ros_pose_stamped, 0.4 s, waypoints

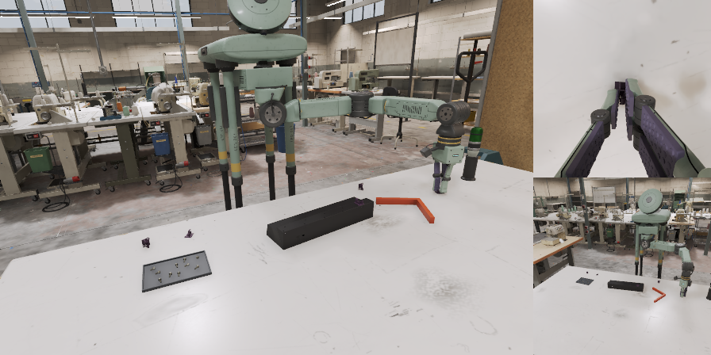R 733 385 25, 0 0 -100, -94 34 0, 7. Base. Camera 1373 -503 429, -87 35 -34, 39 92 -6
pose: {position: {x: 0.7334, y: 0.3852, z: 0.0247}, orientation: {x: -0.572, y: 0.820, z: 0.001, w: 0.001}}
gripper: {position: 0.0073}
base: {forward: 0.0000, left: 0.0000, turn_left: 0.000}

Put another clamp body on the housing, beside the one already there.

pose: {position: {x: 0.7334, y: 0.3844, z: 0.0722}, orientation: {x: -0.574, y: 0.819, z: 0.001, w: 0.001}}
gripper: {position: 0.0047}
